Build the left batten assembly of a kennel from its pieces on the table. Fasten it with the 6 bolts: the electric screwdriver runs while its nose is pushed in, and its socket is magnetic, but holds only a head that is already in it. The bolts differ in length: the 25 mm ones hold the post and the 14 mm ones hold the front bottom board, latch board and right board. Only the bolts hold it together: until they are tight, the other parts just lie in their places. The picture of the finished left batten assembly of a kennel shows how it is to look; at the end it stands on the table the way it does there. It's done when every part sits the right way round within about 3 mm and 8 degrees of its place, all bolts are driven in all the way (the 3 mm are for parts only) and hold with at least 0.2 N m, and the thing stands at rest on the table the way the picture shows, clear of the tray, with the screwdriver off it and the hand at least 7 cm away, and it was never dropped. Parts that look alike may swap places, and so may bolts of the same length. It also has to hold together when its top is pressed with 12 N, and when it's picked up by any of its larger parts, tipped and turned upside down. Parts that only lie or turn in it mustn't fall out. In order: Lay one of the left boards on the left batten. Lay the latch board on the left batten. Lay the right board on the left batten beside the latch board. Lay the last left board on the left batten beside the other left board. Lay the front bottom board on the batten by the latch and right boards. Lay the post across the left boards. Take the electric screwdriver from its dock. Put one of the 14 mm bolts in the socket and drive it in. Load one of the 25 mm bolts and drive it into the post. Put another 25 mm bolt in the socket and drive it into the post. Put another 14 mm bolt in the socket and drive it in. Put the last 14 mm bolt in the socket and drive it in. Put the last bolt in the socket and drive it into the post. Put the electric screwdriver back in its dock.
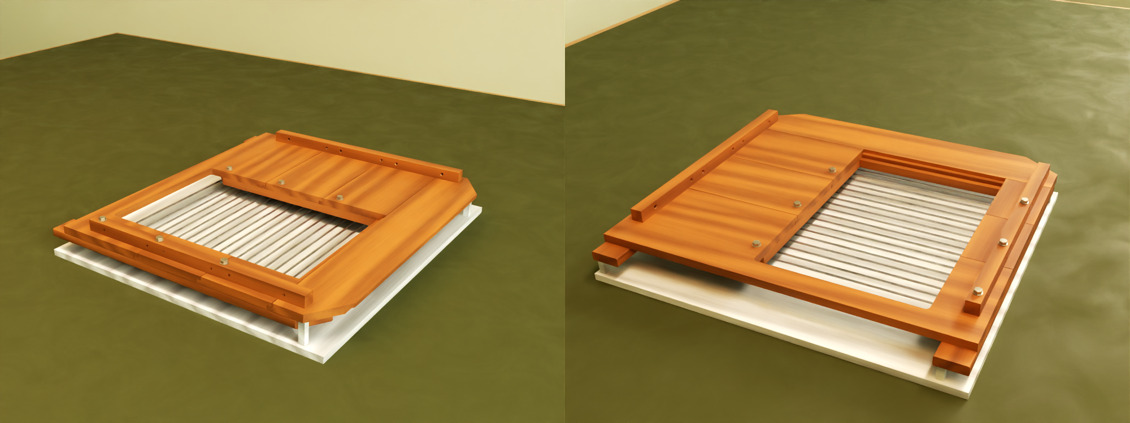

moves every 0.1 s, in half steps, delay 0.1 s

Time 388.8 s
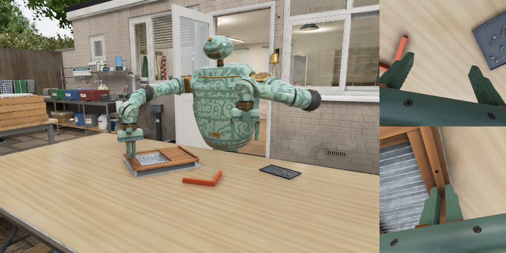C511 R430592545500600500409500458010e437522616 L555567519501600500600499492086e626527530

R500498500500500500497
R500498500500500500497
hold
R502500501498500499497
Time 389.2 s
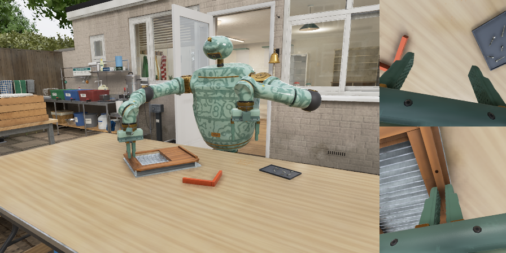C511 R430592545500600500409500458010e437522616 L555567519501600500600499492086e626527530

R499498502498500499497
R499498502500500500497
hold
hold
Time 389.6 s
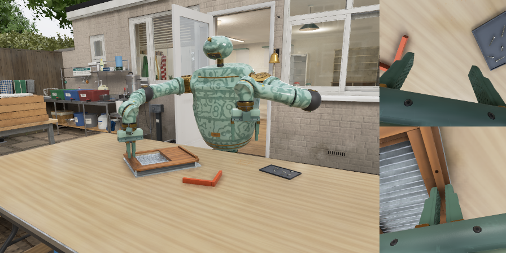C511 R430592545500600500409500458010e437522616 L555567519501600500600499492086e626527530

R500498500499500502497
R500498500500500500497
R501500502500500500497
hold
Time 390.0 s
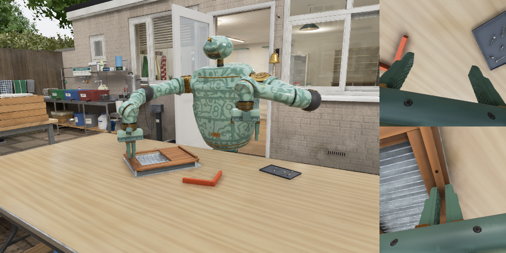C511 R430592545500600500409500458010e437522616 L555567519501600500600499492086e626527530

hold
R500498500500500500497
R500500500
R498504501
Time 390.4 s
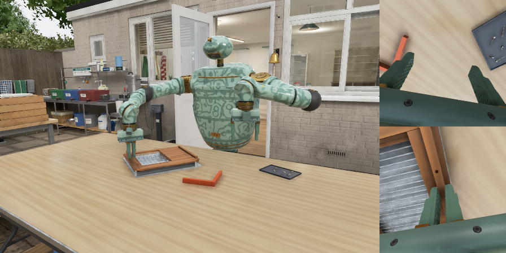C511 R430592545500600500409500458010e437522616 L555567519501600500600499492086e626527530

R498508501500500500497
R498510501500500500497
R498508501500500500497
R500506500499500502497
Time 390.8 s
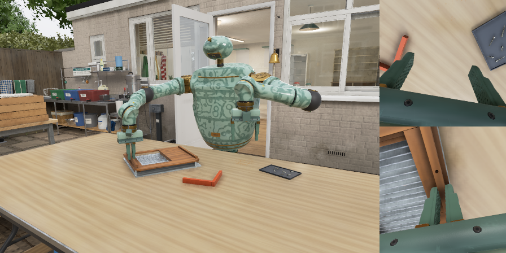C511 R429594545500600500409500458010e437524616 L555567519501600500600499492086e626527530

R502502501499500502497
R504502501
R503502503
R502502501
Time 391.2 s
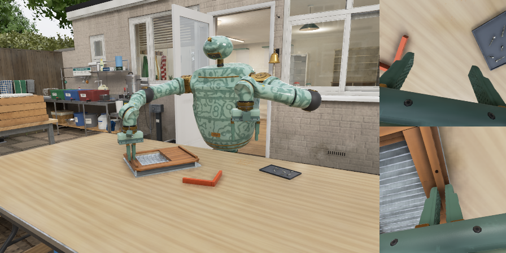C511 R430595545499600500409499458010e437524616 L555567519501600500600499492086e626527530

R500502500
hold
hold
R499502502500500500497
R499502502500500500497
hold
R500502500500500500497
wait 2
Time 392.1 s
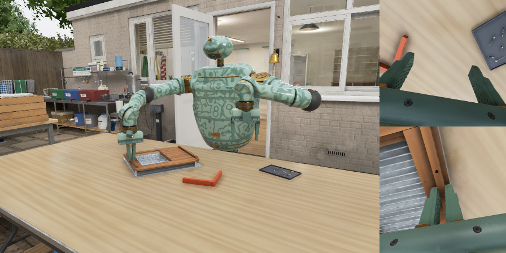C511 R430595545499600500409499458010e438524616 L555567520501600500600499492086e626527530

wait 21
R500502500500500500497
R500502500500500500497
hold
hold
hold
hold
hold
hold
hold
hold
hold
hold
R499502502500500500497
R499502502500500500497
hold
hold
R500502500500500500497
R500502500500500500497
hold
hold
hold
hold
hold
R499502502500500500497
R499502502500500500497
hold
R500502500500500500497
R500502500500500500497
hold
hold
hold
hold
hold
R499502502500500500497
R499502502500500500497
hold
R499502502500500500497
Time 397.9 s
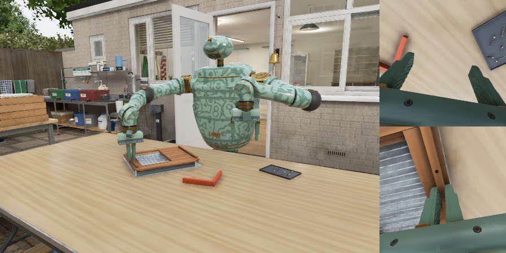C511 R430595545500600500409500458010e438524616 L555567520501600500600499492086e626527530

R500502500500500500497
R500502500500500500497
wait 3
R499502502500500500497
R499502502500500500497
hold
R499502502500500500497
R499502502500500500497
R499502502500500500497
R499502502500500500497
R499502502500500500497
R499502502500500500497
R499502502500500500497
R499502502500500500497
R499502502500500500497
R499502502500500500497
R499502502500500500497
R499502502500500500497
R499502502500500500497
R499502502500500500497
R499502502500500500497
R499502502500500500497
R499502502500500500497
R499502502500500500497
R499502502500500500497
R499502502500500500497
R499502502500500500497
R499502502500500500497
R499502502500500500497
R499502502500500500515
hold
R500500500
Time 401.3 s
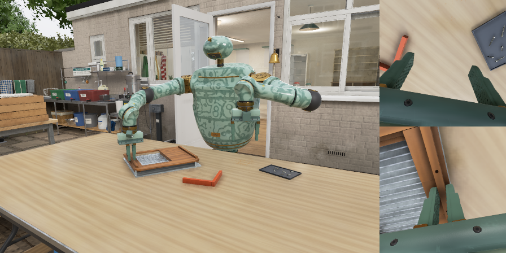C511 R430595545500600500409500458025e438524616 L555567519501600500600499492086e626527530

R502492501
R502480501
R499464502
R498450506500500500504
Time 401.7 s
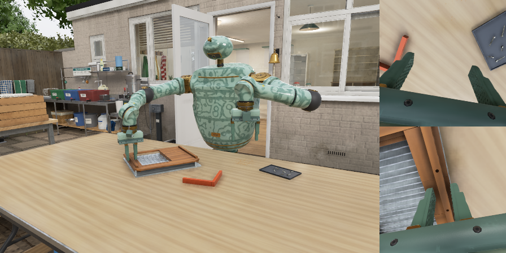C511 R430593545500600500409500458025e437522616 L555567519501600500600499492086e626527530

R495442517500498500500
R491438533500494500500
R487444554500490500500
R483454574500488500507
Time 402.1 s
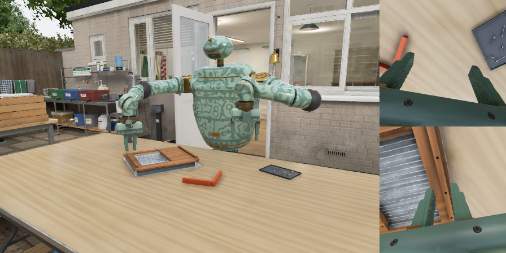C511 R428581550499600499411499455025e430515624 L555567519501600500600499492086e626527530

R479462590501486498500
R478464600501484498503
R475466601502484499500
R475466601502484499504
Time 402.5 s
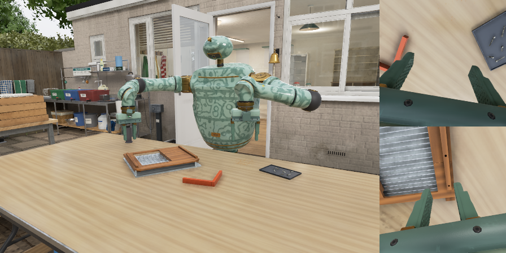C511 R423573568499600499416498446035e420509644 L555567519501600500600499492086e626527530

R475466601502482499500
R477466602501482498503
R479464602501484498500
R482462601502484501503
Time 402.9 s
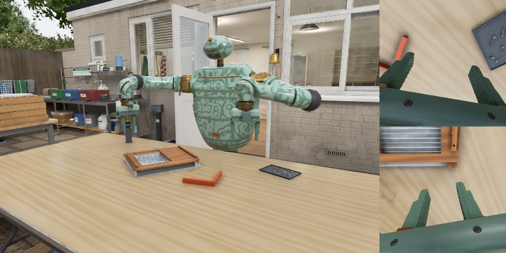C511 R418565589500600498423499436042e416506665 L555567519501600500600499492086e626527530

R479462602502482501500
R477464604502482499503
R475466603502484499500
R473466602502484499503
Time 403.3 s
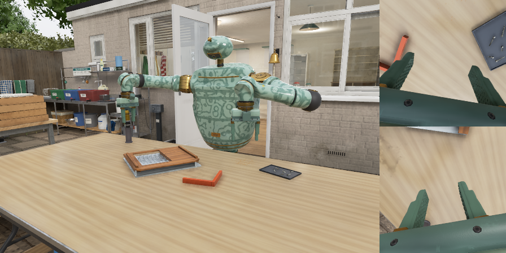C511 R413558610499600499431499427048e418505686 L555567519501600500600499492086e626527530

R471466602502482499500
R473466602502482501503
R473466602502484501500
R473464602502484501504
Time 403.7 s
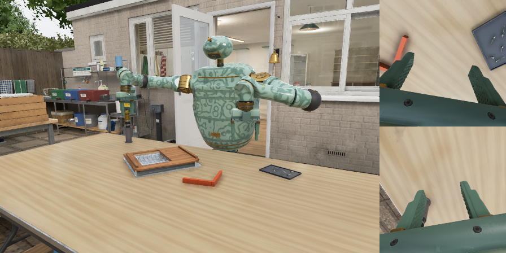C511 R407551631499600499441499419054e424509703 L555567519501600500600499492086e626527530

R473462601502482499500
R473464601502482499500
R474468597502484501500
R475474595502484501504
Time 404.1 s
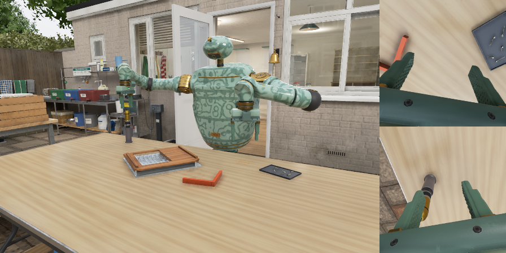C511 R401543652500600499451499413058e431514715 L555567519501600500600499492086e626527530

R479482581502486501500
R484492564502490499500e525494530
R488500540502494501500
R494506521
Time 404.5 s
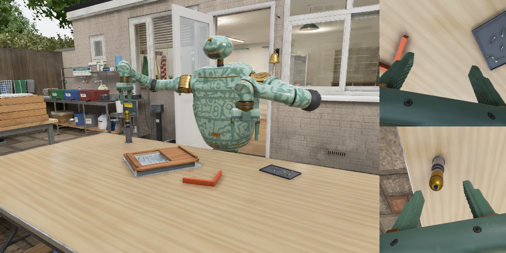C511 R397540667500600499459499409062e437514721 L555567519501600500600499492086e626526531

R498508508
hold
hold
R501498502
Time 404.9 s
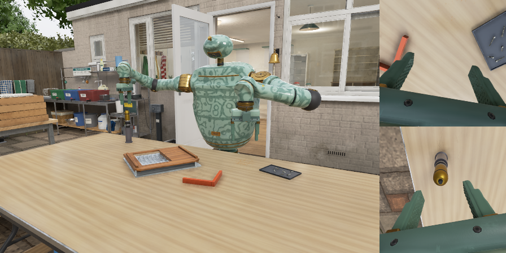C511 R396541669499600500459499409062e437514722 L555567519501600500600499492086e626527531

hold
hold
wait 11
R502508501500498500503
R502526501
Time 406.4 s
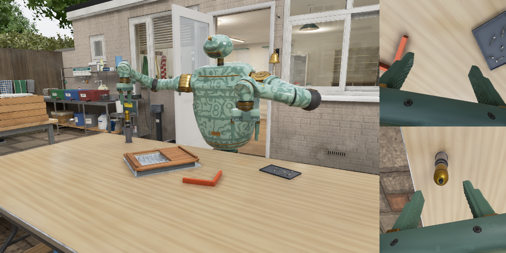C511 R396541669499600500459499409062e437514722 L555567520501600500600499492086e626527531

R501548502500500500492e511504512
R499568502
R501580504500500500495
R501582504
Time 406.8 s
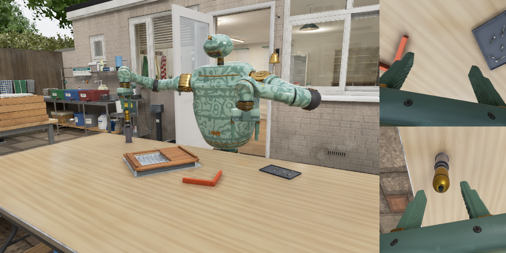C511 R397553669500600500460500408049e440516724 L555567520501600500600499492086e626526531

R503572503
R504556501
R502536501
R500520500
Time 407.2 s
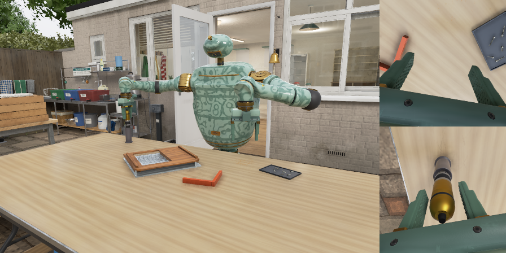C511 R397567669500600500460500408049e441519726 L555567520501600500600499492086e626526531

R500508500
hold
hold
R501498502500500500469
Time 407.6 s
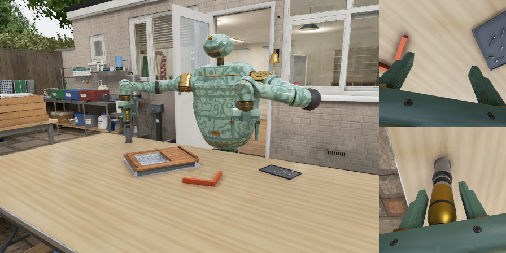C511 R397569669500600500460500408049e442519726 L555567520501600500600499492086e627526531

hold
R500500500
hold
hold
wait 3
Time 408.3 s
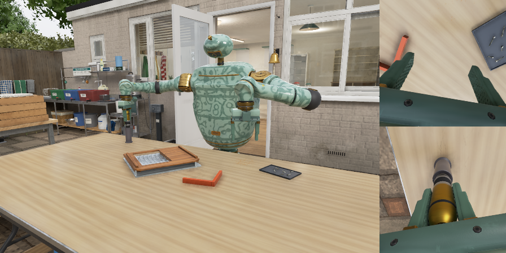C511 R397569669500600500460500408031e442519726 L555567520501600500600499492086e626526531

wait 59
L500500500500500500497
R500496500 L504502501500498500500
R500490500 L512504501500496500492
R500474500 L525508501500492500500
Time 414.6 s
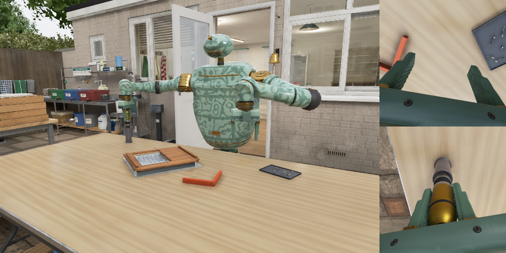C511 R397568669500600500460500408031e442519726 L556568520501600500600499493075e628526532

R502456501 L538514498500488500489
R502436499 L549520497500484500500
R502422501 L555524495500482500489
R504412501 L561526497500480500500
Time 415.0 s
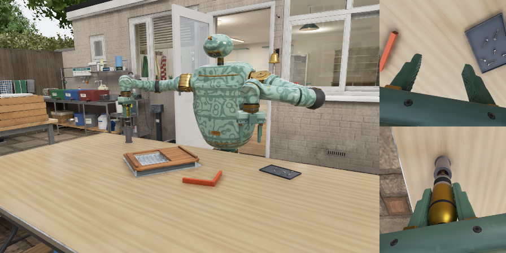C511 R397558669500600500460500408031e441515725 L564571519501600500600499503053e637525536

R504408501 L563526497500480500489
R508414494 L563526497500480500500
R516426480e485468485 L564526495500480500489
R528444460 L564526495500480500500
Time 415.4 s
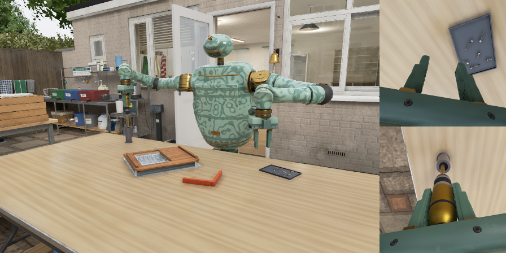C511 R398541669499600500460500408031e438510723 L577577518501600500599499517031e648519544

R539462443e480474476 L563526497500480500490
R552476427 L563530499500478500500
R561488418 L562530501500480500493
R566490415 L556532499500482500500
